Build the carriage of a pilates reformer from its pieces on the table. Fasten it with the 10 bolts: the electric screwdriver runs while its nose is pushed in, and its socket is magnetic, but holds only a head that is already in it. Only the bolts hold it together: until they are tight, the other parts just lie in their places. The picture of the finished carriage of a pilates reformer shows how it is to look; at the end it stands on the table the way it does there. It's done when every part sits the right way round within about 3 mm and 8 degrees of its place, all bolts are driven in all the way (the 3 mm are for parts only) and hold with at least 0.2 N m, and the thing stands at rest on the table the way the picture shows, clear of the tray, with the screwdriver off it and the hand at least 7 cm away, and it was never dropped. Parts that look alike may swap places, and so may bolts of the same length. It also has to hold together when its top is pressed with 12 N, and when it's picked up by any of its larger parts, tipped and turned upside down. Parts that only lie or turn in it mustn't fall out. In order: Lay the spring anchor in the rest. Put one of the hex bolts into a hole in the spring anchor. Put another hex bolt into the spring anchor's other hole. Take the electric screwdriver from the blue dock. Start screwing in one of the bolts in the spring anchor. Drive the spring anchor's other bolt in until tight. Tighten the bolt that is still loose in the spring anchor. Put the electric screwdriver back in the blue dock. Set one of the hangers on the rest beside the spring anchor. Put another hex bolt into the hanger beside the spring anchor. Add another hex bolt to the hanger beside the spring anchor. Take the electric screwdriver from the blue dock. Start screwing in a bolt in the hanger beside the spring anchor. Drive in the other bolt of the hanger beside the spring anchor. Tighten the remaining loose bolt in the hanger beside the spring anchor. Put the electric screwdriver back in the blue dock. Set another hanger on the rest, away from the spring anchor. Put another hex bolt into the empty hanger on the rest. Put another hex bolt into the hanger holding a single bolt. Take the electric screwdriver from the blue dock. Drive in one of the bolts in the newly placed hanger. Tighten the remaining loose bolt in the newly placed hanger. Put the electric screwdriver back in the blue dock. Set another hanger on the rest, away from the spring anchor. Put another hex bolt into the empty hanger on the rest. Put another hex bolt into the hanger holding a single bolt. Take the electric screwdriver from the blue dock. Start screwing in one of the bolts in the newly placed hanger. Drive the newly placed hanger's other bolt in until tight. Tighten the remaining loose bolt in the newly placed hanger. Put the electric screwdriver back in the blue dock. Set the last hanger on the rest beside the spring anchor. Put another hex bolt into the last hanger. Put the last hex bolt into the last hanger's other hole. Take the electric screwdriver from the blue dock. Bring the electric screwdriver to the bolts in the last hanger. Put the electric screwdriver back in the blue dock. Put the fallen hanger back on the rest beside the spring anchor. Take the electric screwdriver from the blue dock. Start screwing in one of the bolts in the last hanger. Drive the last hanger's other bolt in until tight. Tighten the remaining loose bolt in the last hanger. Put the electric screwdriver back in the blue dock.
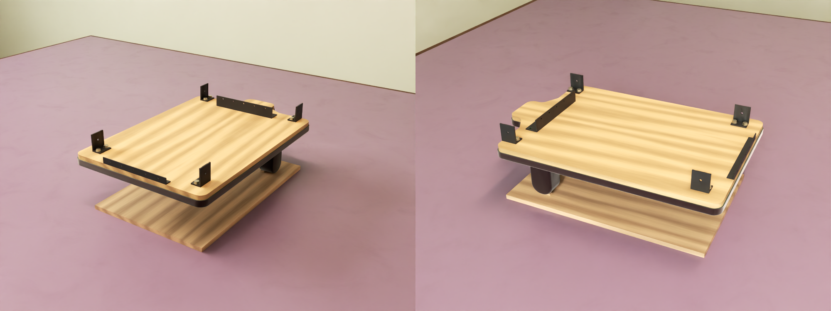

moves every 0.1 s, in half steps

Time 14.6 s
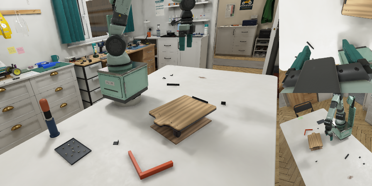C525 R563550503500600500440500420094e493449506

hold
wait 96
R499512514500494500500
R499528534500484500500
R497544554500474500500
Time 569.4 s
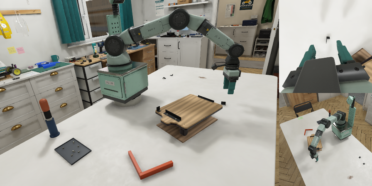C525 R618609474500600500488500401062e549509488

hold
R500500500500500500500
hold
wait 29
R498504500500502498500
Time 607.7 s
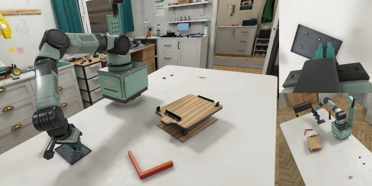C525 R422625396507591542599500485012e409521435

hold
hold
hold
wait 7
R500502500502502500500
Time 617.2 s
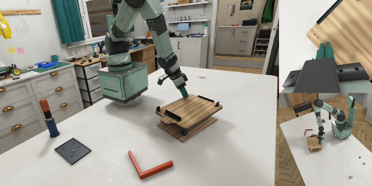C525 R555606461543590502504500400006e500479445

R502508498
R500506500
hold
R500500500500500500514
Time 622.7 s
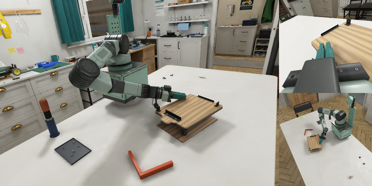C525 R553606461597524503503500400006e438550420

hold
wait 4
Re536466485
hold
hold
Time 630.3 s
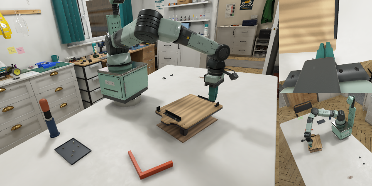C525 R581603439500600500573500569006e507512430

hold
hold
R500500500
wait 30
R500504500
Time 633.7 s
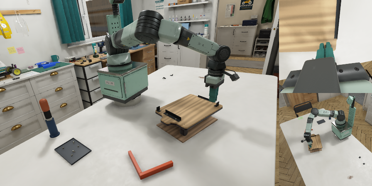C525 R581603438500600500571500570006e507512430

R502510498
R502514498500498500500
R502514498
R502512498
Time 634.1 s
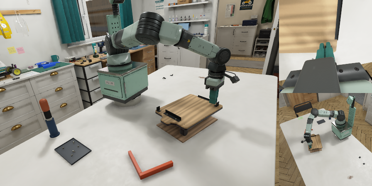C525 R582606438500600500571500571006e508514430

R502510498
hold
hold
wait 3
Re512470517
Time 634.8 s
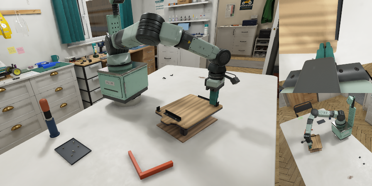C525 R582607438500600500571500571006e508515430

hold
R500500500498500500500
R498504500
R500504500
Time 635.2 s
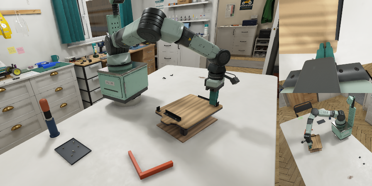C525 R582607438500600499571501571006e510511432

R500504500
R500504500
R500504500
hold
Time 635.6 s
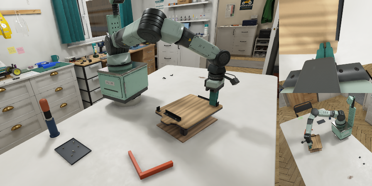C525 R582608438500600499571501571006e510511432

hold
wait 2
Re516472522
hold
R502498500498500500500
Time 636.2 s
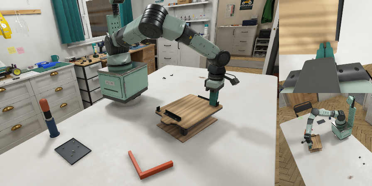C525 R582608438500600499571501571006e512507434

hold
R502502500
R500502500500500500514
R500502500500500500505
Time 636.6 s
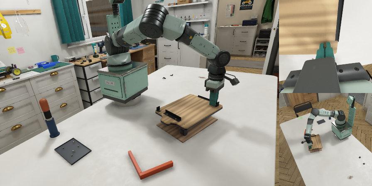C525 R582608438499600498571502571006e513508435

hold
hold
hold
hold
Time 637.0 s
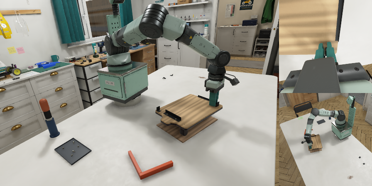C525 R582609438499600498571502571011e513508435

hold
R500494500
R500486500
R498472500
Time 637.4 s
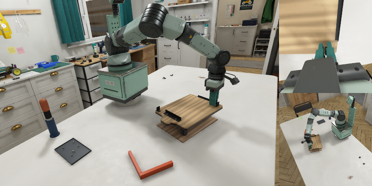C525 R582608438499600498571502571011e512507435

R498462502
R498470502
hold
hold
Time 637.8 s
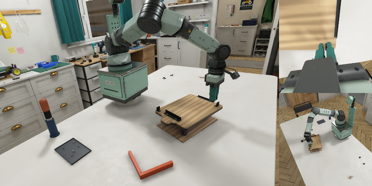C525 R581602438500600498571502571011e511503435

hold
Re521464534
hold
hold
hold
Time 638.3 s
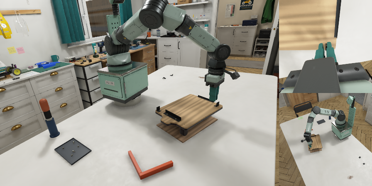C525 R581602438499600498571502571011e514498440

hold
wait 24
R492492501500504500500
R476474500502510502500
R454464498504518502504
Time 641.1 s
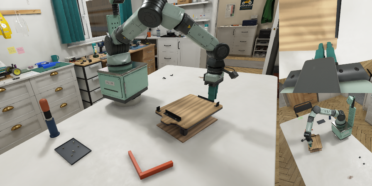C525 R580601438499600499572502569011e512496440

R432470497504528502500
R418482498504536504500
R412490498506540505497
R412496498508540503500
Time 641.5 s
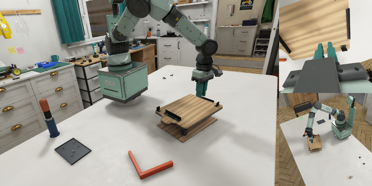C525 R563595438497600502587501549015e501486439

R416500494508538503500
R414502492506538503500
R415504490506538503500
R417504488508538503500
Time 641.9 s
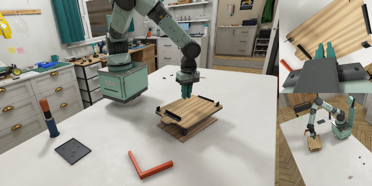C525 R546595437497600508597501523012e489479439

R413506484508540503500
R415508484508538501500
R417508484506538501500
R415510484506538501500
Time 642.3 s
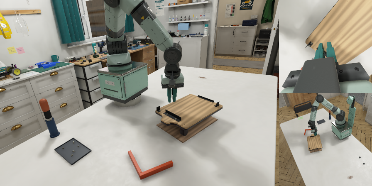C525 R530597434499599513600501498012e477476439

R415512484506538499500
R417514484508538499500
R416514480508538499500
R418514478506538499500
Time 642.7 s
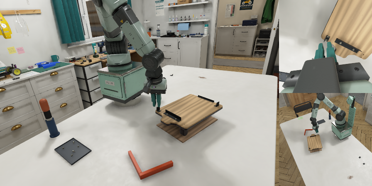C525 R512599431505598517595501470012e463475438

R418514476506538499500
R416516474504538496500
R420518476504538496500
R420518476504538496500
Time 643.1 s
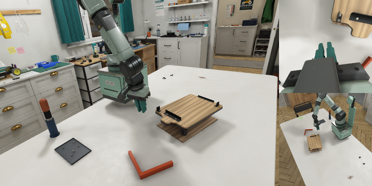C525 R492603426513597519581500442012e449477438

R422514474504538496500
R420514472504538496500
R422514472505538494500
R420518470505538494500
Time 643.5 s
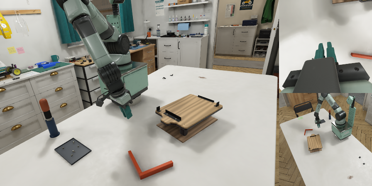C525 R475606420522596517562500421012e433480441

R419520466505538494500
R419520464502538496500
R417518464502540496500
R419520464503538494500
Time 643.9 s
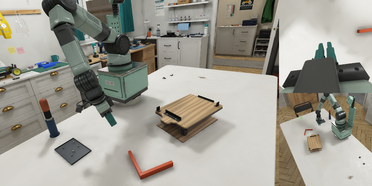C525 R458610413530595513537501407012e418486444

R421522462501538494500
R421524462501538494500
R423524462501538494500
R425524461501538494500
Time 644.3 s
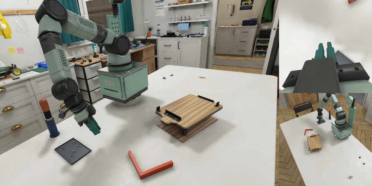C525 R441615406537593504510501401012e406494449

R422524458499540494500
R425524461499538494500
R431526463499534494500
R443526468498528496500
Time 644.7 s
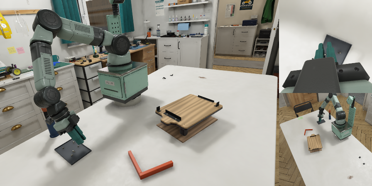C525 R427619398540591494486500401012e397503453

R458524478498520498500
R473520487500514498500
R487512493
R496504498
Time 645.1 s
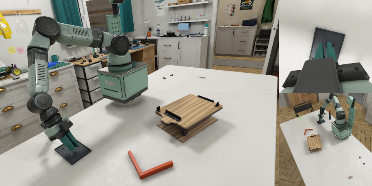C525 R419624394541590489472501404012e394509453

hold
hold
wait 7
R500502500500502500500
R500510500498510502500
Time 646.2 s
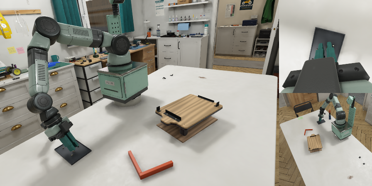C525 R419624394541590489472500404012e394509453

R500516500498516502500
R498516500500512500500
R498514500
R500510500
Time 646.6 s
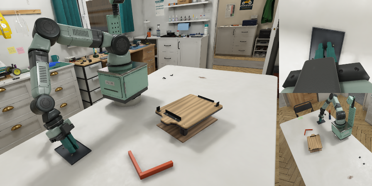C525 R419628394540590485465500406012e394510453

R500506500
hold
R500500500500500500488
hold
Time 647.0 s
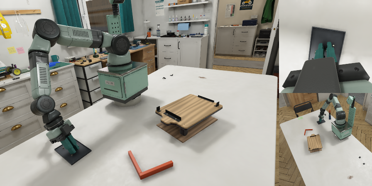C525 R419628394540591485465500406011e394511453

hold
hold
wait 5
Re493506505
hold
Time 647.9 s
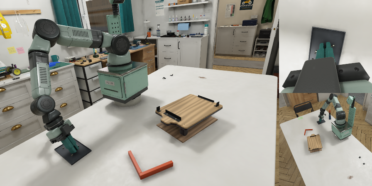C525 R419628394540591485465500406006e393511453

hold
hold
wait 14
R510486499
R524464498500498500500
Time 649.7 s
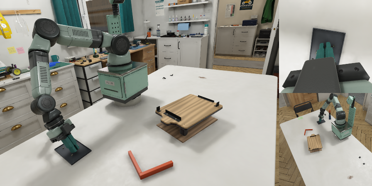C525 R420626394540590485465500406006e393510454

R548450499500496500500
R572448501500494500500
R592452501500492500500
R598460501500492500500
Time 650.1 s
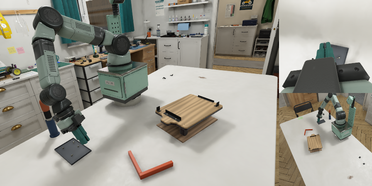C525 R433617394540591486468500405006e400500452

R602466506500492498500
R599470514500492498500
R601470518500492500500
R605472520500492500500
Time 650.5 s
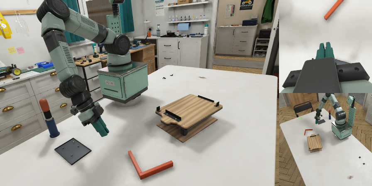C525 R454610396541590489474500403006e411491447

R602476526500492500500
R603480532500492500500
R601482534500492500500
R599482538500492498500
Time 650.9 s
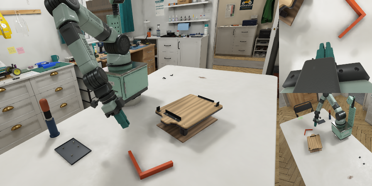C525 R479605403541591491480499402006e424484442

R596484541500492498500
R598488546500492500500
R594490547502492500500
R592490551502492500500
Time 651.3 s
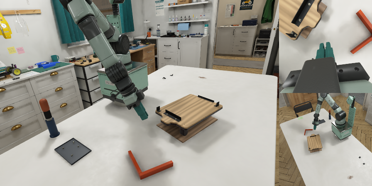C525 R497603411542591494485500401006e438480439

R587490555500492500500
R587488559500492500500
R586488563500492498500
R582492562500492498500
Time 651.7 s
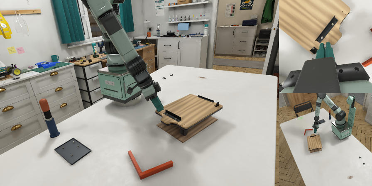C525 R515601423542590496491500400006e454476438

R580494566500492500500
R580498570500492500500
R576498572500492500500
R572500571500492500500
